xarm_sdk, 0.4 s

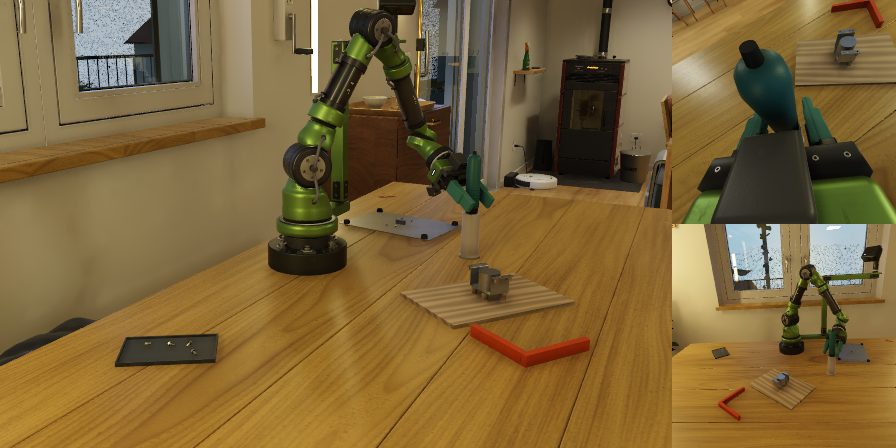R 312 201 888, 75 -39 -53, -46 -89 0, 50. Camera 716 -1305 1244, -43 87 -26, 90 45 1
arm.set_servo_cartesian([312.4, 200.9, 888.1, -179.8, -58.3, -27.7])
arm.set_gripper_position(456)

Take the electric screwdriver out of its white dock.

arm.set_servo_cartesian([313.2, 200.4, 887.3, -180.4, -58.0, -27.3])
arm.set_gripper_position(95)
